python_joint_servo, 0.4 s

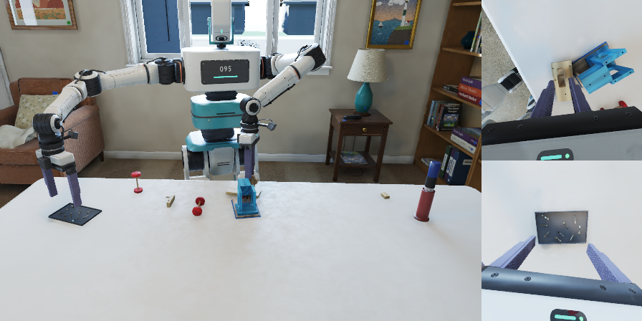R joints 81 73 -94 60 -86 77 -149, 439 -617 83, 0 0 -100, 69 72 0, 119. L joints 106 11 -123 100 -82 58 -37, 426 30 89, 7 -1 -100, 87 -50 6, 33. Torso joints 361. Base. Camera 1511 -280 642, -89 22 -40, 24 97 0
right.servo_j([1.409, 1.275, -1.643, 1.055, -1.498, 1.349, -2.600])
right.gripper.move(0.119)
left.servo_j([1.848, 0.198, -2.144, 1.746, -1.431, 1.004, -0.644])
left.gripper.move(0.033)
torso.move(0.361)
base.move(0.000, 0.000, 0.000)

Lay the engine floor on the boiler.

right.servo_j([1.406, 1.274, -1.644, 1.054, -1.496, 1.346, -2.600])
left.servo_j([1.798, 0.169, -2.193, 1.714, -1.484, 0.946, -0.622])
torso.move(0.362)
